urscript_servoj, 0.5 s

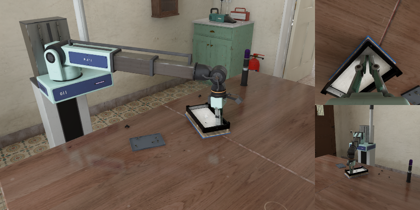R joints -33 86 176 166 -1 -82 12, 740 435 45, 7 2 -100, 36 -93 1, 6. Torso joints 605. Base. Camera 1393 -404 658, -72 53 -44, 62 79 -5
servoj([-0.5673, 1.4924, 0.176, 0.166, -0.0217, -1.4234, 0.2012])
rq_move(239)
set_torso([0.605])
set_base([0.000, 0.000, 0.0000])

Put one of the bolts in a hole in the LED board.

servoj([-0.5688, 1.4901, 0.176, 0.166, -0.0243, -1.4212, 0.2033])
rq_move(241)
set_base([0.000, 0.000, -0.0003])
